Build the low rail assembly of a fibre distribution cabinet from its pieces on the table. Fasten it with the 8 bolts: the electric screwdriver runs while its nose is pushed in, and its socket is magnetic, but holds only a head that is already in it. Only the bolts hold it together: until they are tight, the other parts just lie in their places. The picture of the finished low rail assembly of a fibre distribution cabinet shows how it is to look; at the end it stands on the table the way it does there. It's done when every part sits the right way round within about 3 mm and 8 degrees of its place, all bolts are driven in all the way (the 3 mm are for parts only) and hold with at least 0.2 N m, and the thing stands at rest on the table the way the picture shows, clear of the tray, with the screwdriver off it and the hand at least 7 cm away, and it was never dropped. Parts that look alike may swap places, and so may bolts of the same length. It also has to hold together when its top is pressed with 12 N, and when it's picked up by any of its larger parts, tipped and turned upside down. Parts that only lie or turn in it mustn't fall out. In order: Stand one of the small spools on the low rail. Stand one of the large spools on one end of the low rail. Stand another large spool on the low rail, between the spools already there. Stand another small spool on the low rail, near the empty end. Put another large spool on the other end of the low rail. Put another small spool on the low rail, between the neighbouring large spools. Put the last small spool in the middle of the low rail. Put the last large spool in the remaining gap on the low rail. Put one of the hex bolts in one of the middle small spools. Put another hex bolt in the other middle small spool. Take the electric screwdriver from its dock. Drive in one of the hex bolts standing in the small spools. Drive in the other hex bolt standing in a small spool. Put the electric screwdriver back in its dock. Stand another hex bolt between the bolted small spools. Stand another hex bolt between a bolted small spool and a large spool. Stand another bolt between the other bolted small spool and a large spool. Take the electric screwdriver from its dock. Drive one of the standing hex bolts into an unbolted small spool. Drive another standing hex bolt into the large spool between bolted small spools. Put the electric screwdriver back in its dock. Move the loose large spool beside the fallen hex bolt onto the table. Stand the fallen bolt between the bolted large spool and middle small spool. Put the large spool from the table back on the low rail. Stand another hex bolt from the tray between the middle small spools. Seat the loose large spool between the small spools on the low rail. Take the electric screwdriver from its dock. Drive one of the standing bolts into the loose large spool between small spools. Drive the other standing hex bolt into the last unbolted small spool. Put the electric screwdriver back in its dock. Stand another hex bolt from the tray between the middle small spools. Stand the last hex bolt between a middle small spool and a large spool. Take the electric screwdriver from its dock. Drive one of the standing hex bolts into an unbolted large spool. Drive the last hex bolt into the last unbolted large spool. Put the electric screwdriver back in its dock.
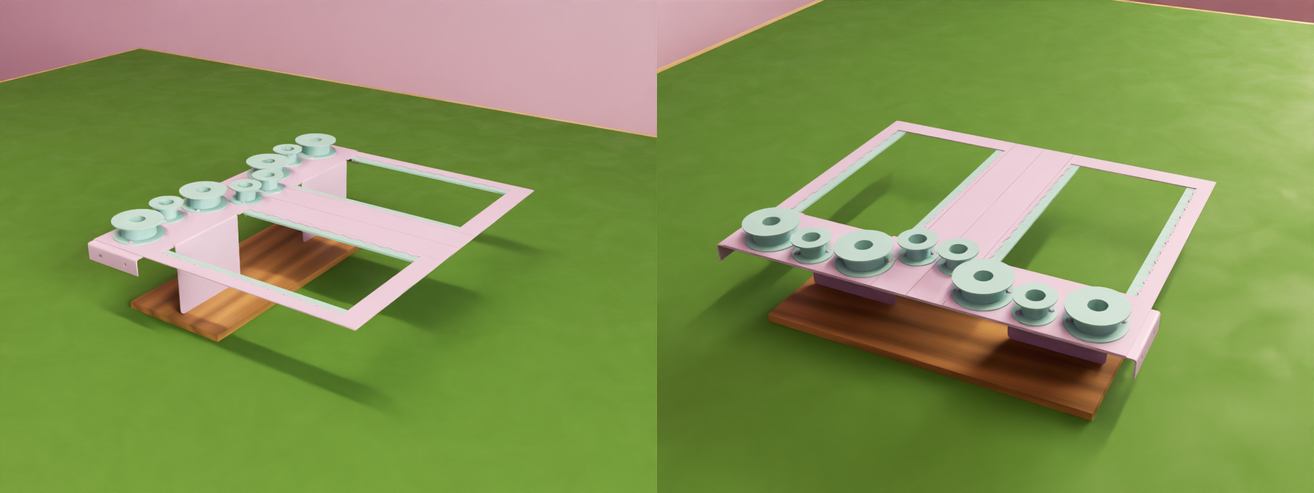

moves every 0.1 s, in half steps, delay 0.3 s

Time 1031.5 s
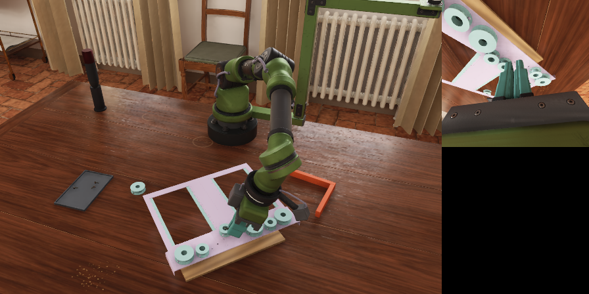C536 R506653387465592514489511401006e531592456

R503496507532450510500
R503496507534450507500
R503496507536452508500
R503496507536454508500
R503496507537454506500
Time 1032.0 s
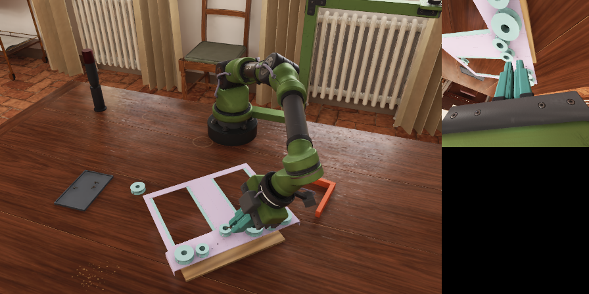C536 R507652388449584518534539414006e534595455

R503498509540456506500
R506496509541456507500
R505496506544458506500
R504498505545460505500
R503498507545462505500
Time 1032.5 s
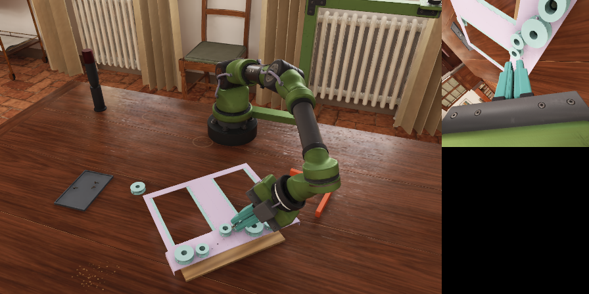C536 R508651390435573521560566456006e537598455

R504498508547462506500
R505498506547464506500
R504500505550466505500
R503500507551468504500
R503500507551470504500
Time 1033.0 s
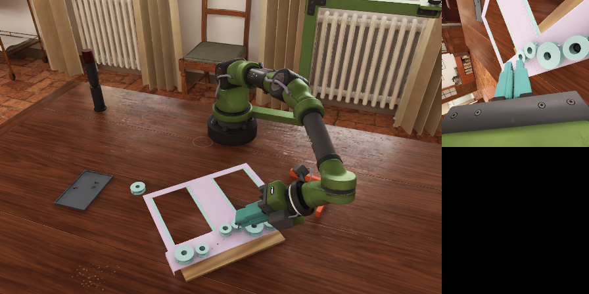C536 R509650392424561523563577506006e540604455

R504500505553470505500
R504502505555472504500
R501502506555474504500
R501502506555476504500
R502504504555478504500
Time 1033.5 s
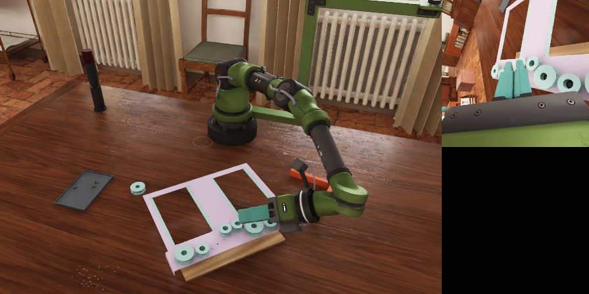C536 R510650394413543524548560564006e543610454

R502504501554482503500
R500504500551484504500
R498504499544488504500
R500506500530492502500
R500506500519496501500
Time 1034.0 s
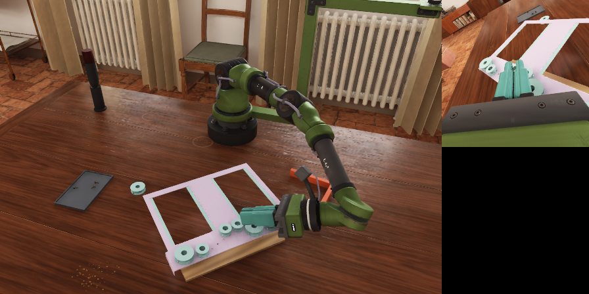C536 R511651394407527524530519594006e546618454

hold
hold
hold
hold
hold
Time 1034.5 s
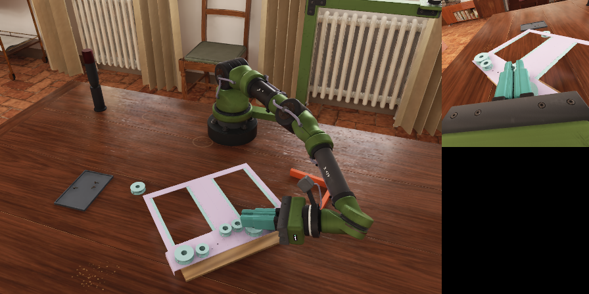C536 R511652394405520524525499597006e545624454

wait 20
R499502502
R497508500
R499510502500498497500
R499510502
R502508501500500500500
R502508501
R500506503
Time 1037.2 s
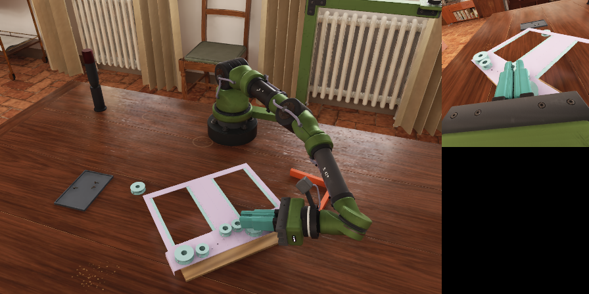C536 R510653395405521524524500597006e546623454

R501504506
R504504505
R502504504
R500504503
R500502503
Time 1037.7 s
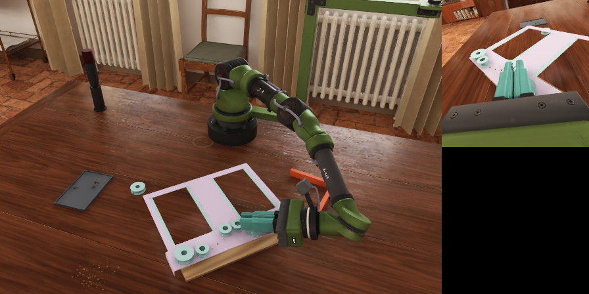C536 R510655395405521524524500597006e547623454

hold
R502500501
hold
hold
hold
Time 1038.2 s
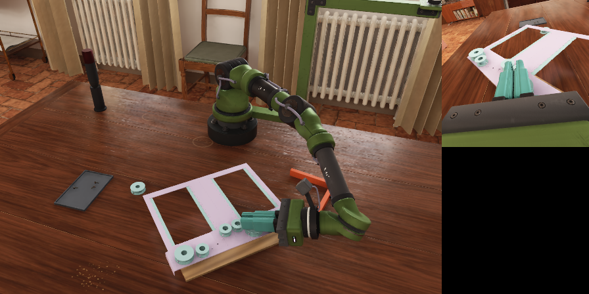C536 R511656396405521524524499597006e547622455

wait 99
R500500500500500500515
R500500500500500500505
hold
hold
R500500500500500500497
hold
hold
R500488500
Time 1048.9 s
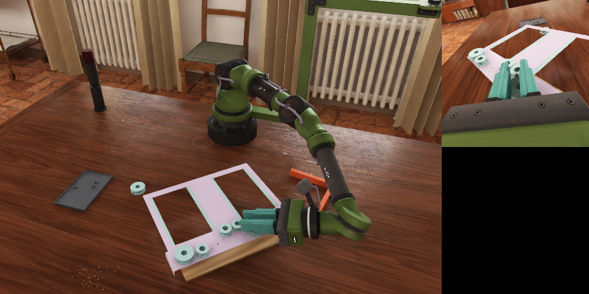C536 R511656396405521524524500597011e547622455

R499472502498502499500
R493466507493504495497
R481474513490508490540
R468486524485514487540
R455496537478520482540
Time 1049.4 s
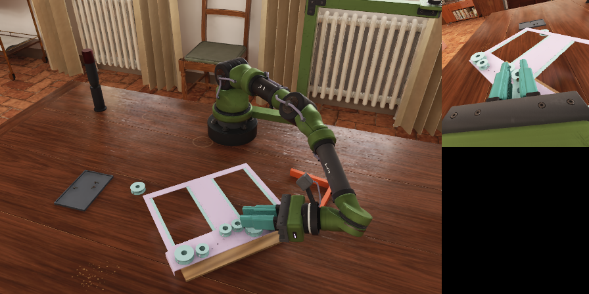C536 R511652397406522525525501597017e548620455

R444504546473524479540
R437510551470528477528
R433512554468532475500
R429510556466536476500
R427508556464536478500
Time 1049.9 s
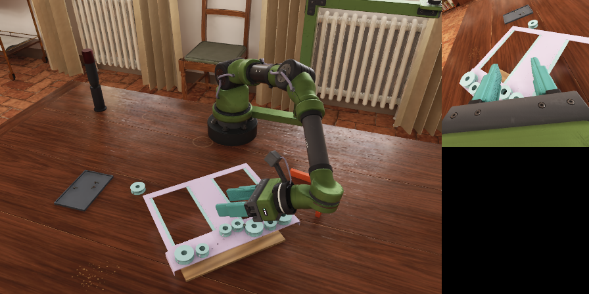C536 R499650406416542534542513590057e544599458

R427506556466538479500
R426504553466540479500e441440532
R426504551466540479500
R426506551467540482500
R428506550467540482500
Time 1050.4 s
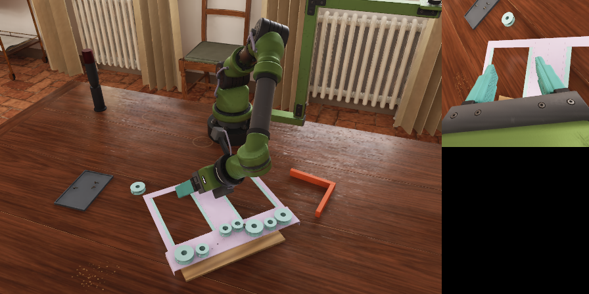C536 R479653421441571540574526562065e528577465

R430508548467540482500
R432512545468542483500
R436520543470540484500
R440528541470540484500
R446538538471538485500
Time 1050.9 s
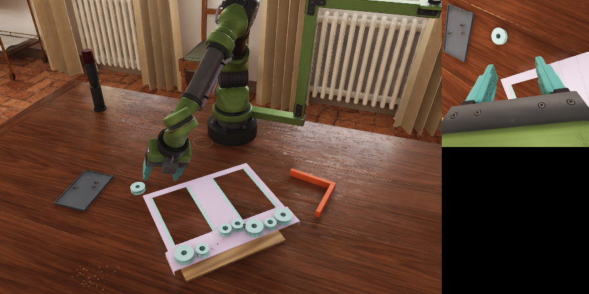C536 R460654434468589532594525525065e511564475

R455546537473538486500
R465548529476534488500
R472546519480528491500
R482538512484522491500
R491526506489514495500
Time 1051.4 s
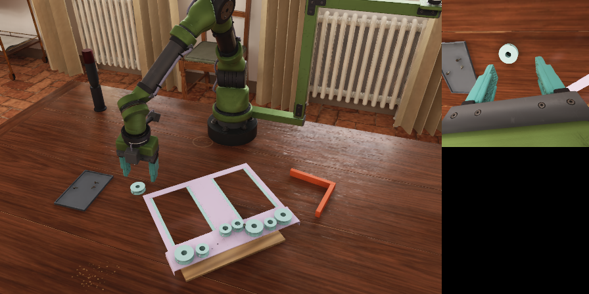C536 R445664445491599513598511482065e497561480

R496516502494508498500
hold
hold
hold
hold
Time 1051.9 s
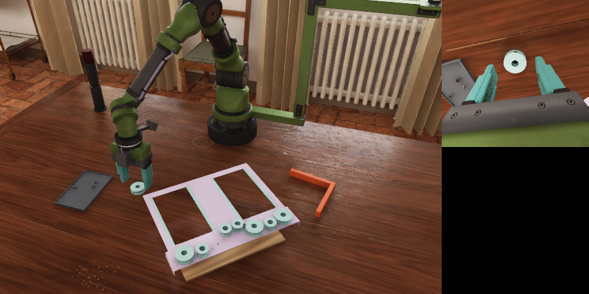C536 R440673448499600501593501463065e489563480

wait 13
R500506500
R500514500
R500520500e498510486
R500522500
R500522500
R500516500
R500510500
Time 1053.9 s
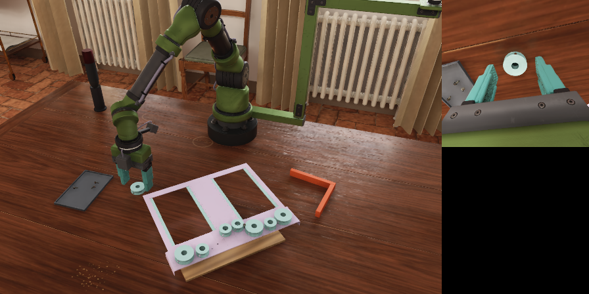C536 R440675448499600500593501463065e489565478

hold
hold
R500498500500500500497
hold
R500500500
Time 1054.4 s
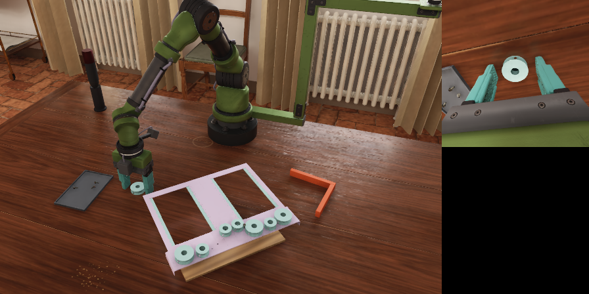C536 R440679449499600501593501463065e487566476

hold
R500500500500500500497
hold
R500500500500500500497
hold
R500500500500500500497
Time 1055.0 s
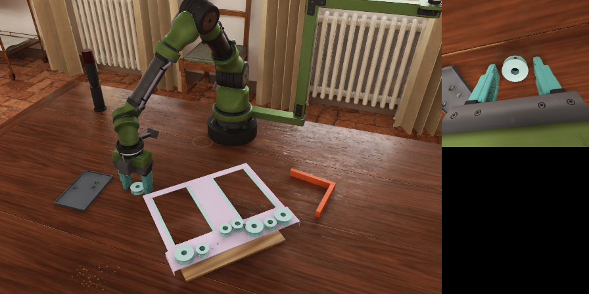C536 R440679449499600500593501463059e487566476

hold
R500500500500500500497
hold
R500500500500500500497
hold
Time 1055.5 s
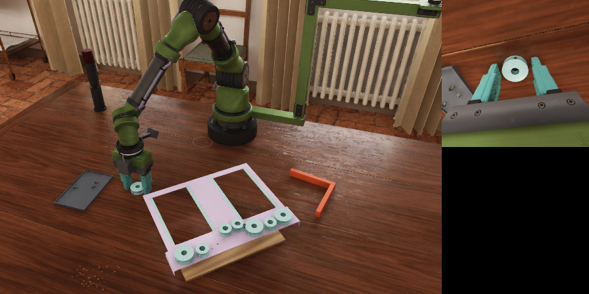C536 R440679449499600500593501463053e487566476

R500500500500500500497
hold
R500500500500500500497
hold
R500500500500500500497
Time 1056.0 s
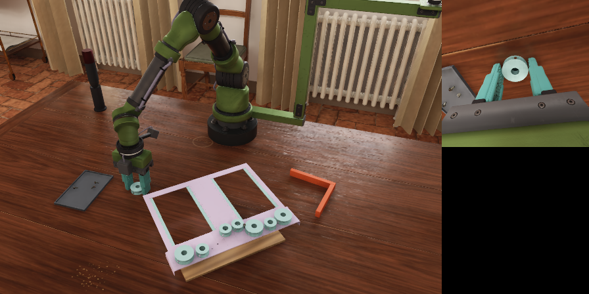C536 R440679449499600500593501463044e487566476

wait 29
R501494498
R504476498
R509454491
R518438481
R530430467501502498500
